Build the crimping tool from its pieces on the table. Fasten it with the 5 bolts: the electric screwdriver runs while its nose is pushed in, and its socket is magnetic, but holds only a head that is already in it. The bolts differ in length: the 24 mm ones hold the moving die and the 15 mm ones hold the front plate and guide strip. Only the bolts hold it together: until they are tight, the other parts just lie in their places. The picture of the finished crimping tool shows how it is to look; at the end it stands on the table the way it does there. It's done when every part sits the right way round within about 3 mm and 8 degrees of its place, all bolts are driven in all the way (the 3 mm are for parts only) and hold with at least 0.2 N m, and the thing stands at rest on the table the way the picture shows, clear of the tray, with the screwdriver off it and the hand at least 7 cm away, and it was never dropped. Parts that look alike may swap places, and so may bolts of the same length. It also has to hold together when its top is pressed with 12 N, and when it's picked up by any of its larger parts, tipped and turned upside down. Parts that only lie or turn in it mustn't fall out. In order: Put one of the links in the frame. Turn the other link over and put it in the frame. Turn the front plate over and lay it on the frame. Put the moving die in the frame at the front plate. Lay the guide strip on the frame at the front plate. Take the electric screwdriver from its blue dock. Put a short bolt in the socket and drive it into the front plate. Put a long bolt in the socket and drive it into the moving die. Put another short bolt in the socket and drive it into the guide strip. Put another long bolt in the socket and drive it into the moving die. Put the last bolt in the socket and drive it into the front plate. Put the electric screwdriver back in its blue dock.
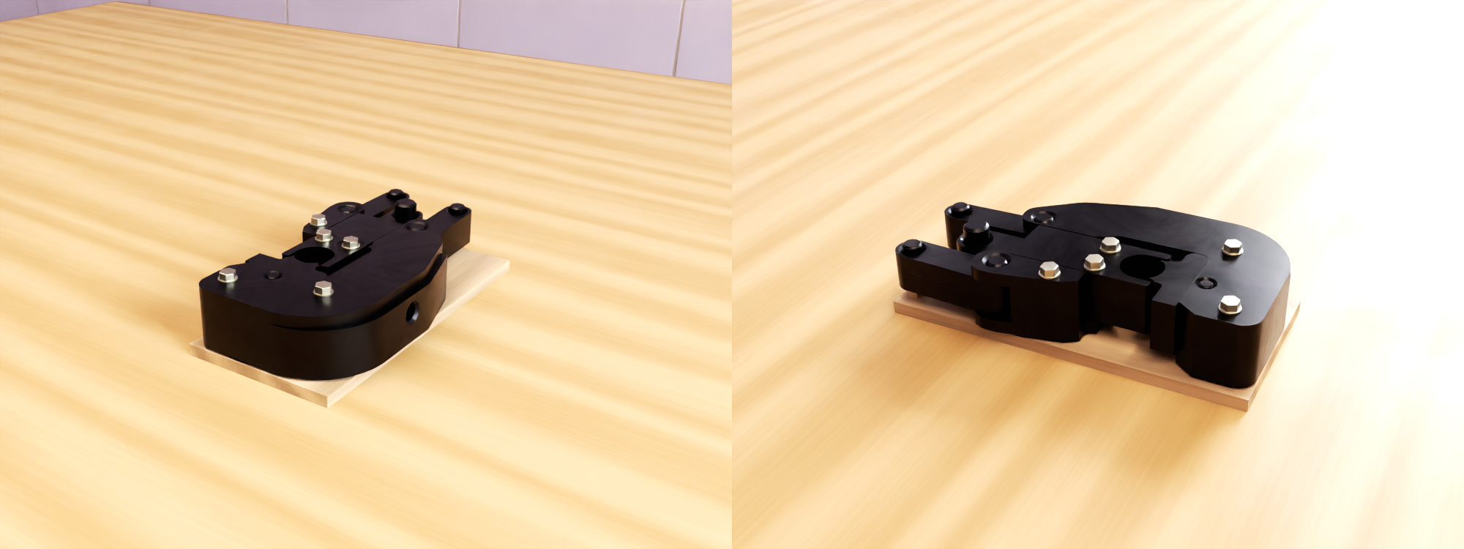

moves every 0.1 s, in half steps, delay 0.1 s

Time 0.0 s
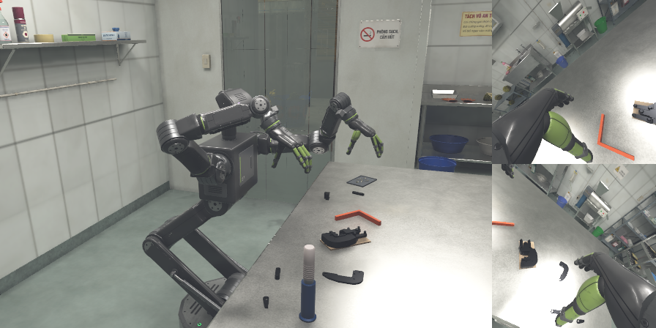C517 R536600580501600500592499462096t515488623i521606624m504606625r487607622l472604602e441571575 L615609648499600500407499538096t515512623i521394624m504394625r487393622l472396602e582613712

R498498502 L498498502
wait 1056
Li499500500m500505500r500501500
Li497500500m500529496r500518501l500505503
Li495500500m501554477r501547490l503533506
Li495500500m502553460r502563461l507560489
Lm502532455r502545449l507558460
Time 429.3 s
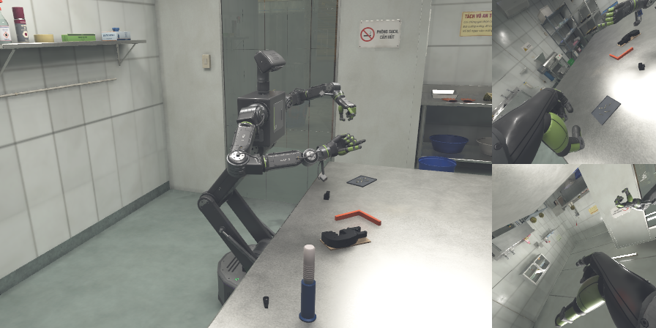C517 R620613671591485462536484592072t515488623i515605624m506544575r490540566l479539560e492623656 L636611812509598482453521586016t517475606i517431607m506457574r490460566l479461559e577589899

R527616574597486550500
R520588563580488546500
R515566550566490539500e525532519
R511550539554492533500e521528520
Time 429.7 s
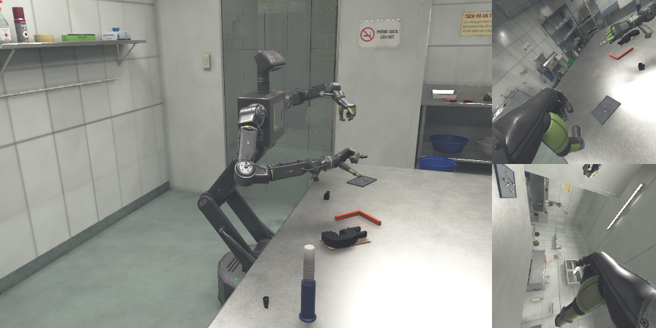C517 R625635684591533475540447575072t515488623i515605624m506544575r490540566l479539560e497632661 L637611812509598482453520586016t517475606i517431607m506457574r490460566l479461559e577589899

R507536533547490528500e518522516
R504524528540492524500
R501520524533492519500
R501514522526492515500e511506504
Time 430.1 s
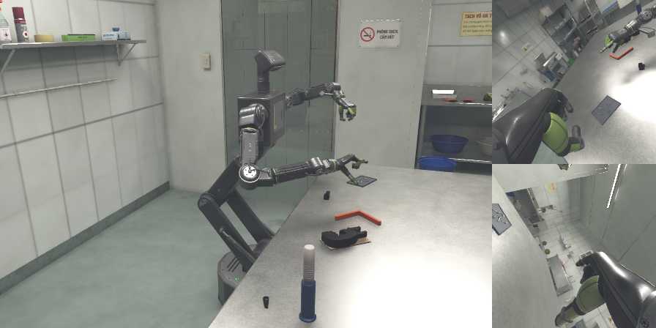C517 R626645693582558498549433555072t515488623i515605624m506544575r490540566l479539560e502637665 L637611812509598482453520586016t517475606i517431607m506457574r490460566l479461559e577589899

R500508516521494510500
R501504512514496507500
R499500506507498505500
hold
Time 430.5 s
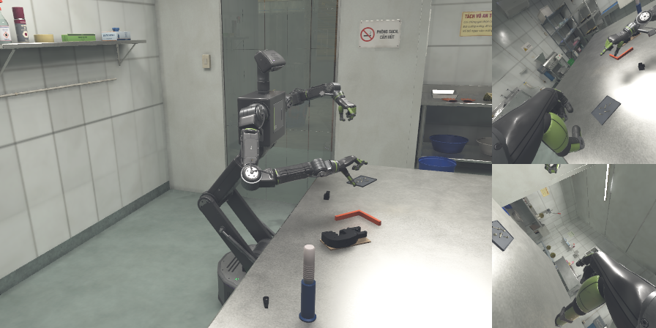C517 R627646696578562507552430549072t515488623i515605624m506544575r490540566l479539560e504638665 L637611812509598482453520586016t517475606i517431607m506457574r490460566l479461559e577589899

hold
R498498498500500500500
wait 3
R500502502500498502500
R502514510502494508500
R504530520504490518500
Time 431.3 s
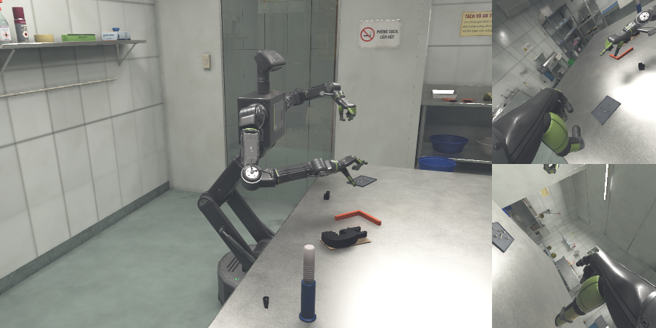C517 R627647696577564508552431550072t515488623i515605624m506544575r490540566l479539560e505638665 L637611812509598482453521586016t517475606i517431607m506457574r490460566l479461559e577589899

R505544530506482527500
R503554540508476537500
R498562548510470545500e558488495
R489562550509464551500e566480491
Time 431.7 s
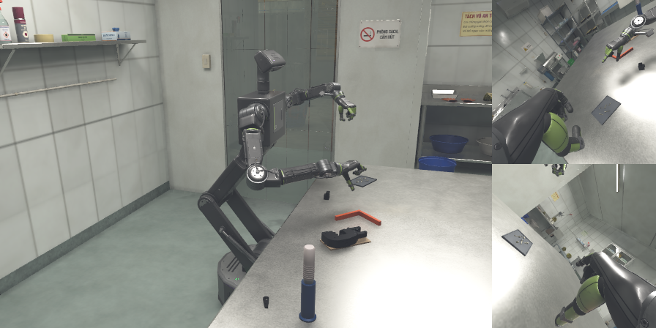C517 R627656703562576519558439554072t515488623i515605624m506544575r490540566l479539560e511638665 L637611812509598482453520586016t517475606i517431607m506457574r490460566l479461559e577589899

R477554546506460556500e572472492
R466544538505460558500e574466492
R459528526503460559500e574458494
R453512508500462557500e572454494
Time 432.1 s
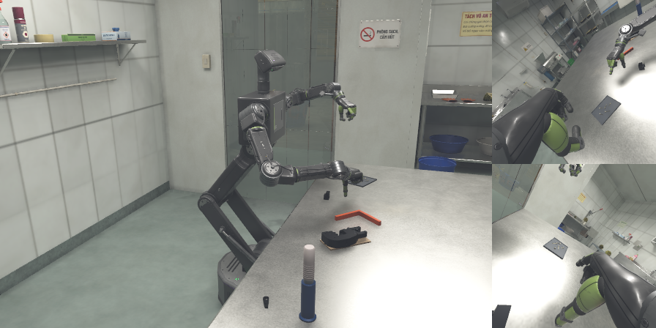C517 R620671715513592536561464570072t515488623i515605624m506544575r490540566l479539560e530630664 L637612812509598482453520586016t517475606i517431607m506457574r490460566l479461559e577589899

R454494494498464554500e567450495
R455480481497468550500e561448499
R461470474495474544500e553450500
R469466470496480538500e543454501
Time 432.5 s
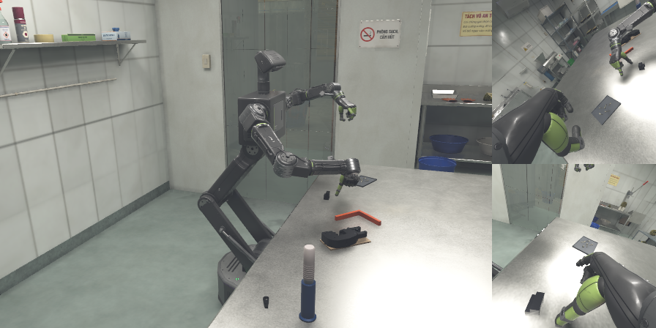C517 R608669713468589533551488585072t515488623i515605624m506544575r490540566l479539560e542620663 L637611812509598482453520586016t517475606i517431607m506457574r490460566l479461559e577589899

R475468473496484530500
R483472479496488519500e525472503
R489482488498494511500
R495492495499498504500
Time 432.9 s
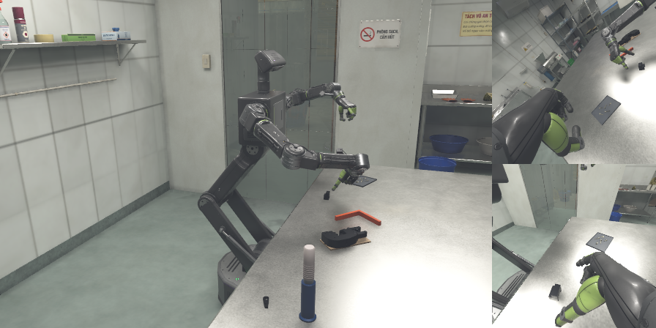C517 R603663707448582526544499590072t515488623i515605624m506544575r490540566l479539560e547614663 L637611812509598482453520586016t517475606i517431607m506457574r490460566l479461559e577589899

R496498499
hold
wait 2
Rt500502501i500496501
Rt500512502i500483499
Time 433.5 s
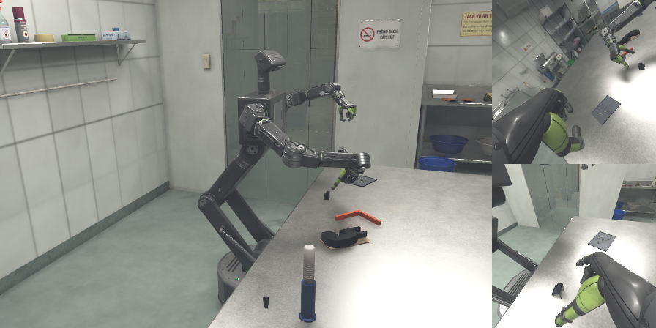C517 R603663707447581525543500590072t515488623i515605624m506544575r490540566l479539560e548614663 L637611812509598482453521586016t517475606i517431607m506457574r490460566l479461559e577589899

Rt500512501i500483497
Rt500513501i500486493
Ri501487484
Ri501492488
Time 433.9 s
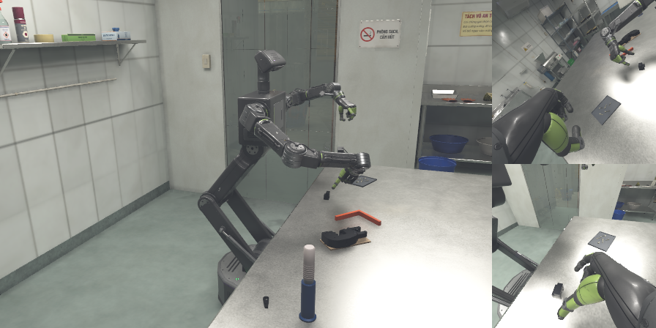C517 R603663707447581525543500590047t515502627i515585619m506544575r490540566l479539560e548614663 L637611812509598482453520586016t517475606i517431607m506457574r490460566l479461559e577589899

Rt500500497i500497492
Rt500504493i500499497
Rt500510486
Rt500512484i500499499
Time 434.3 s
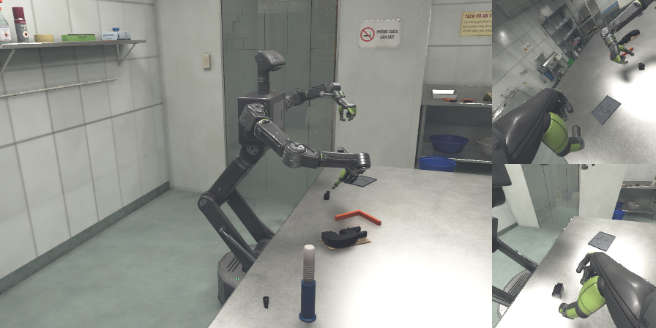C517 R603663707447581525543500590039t516507621i516578608m506544575r490540566l479539560e548614663 L637611812509598482453520586016t517475606i517431607m506457574r490460566l479461559e577589899

Rt501510496i501496499m500500499r500500499
Rt501511503i502489497m500500497r500500497l500500498
Rt501517502i503483494l501500497
Rt499493500i499504501m500499500r500500499l501500500
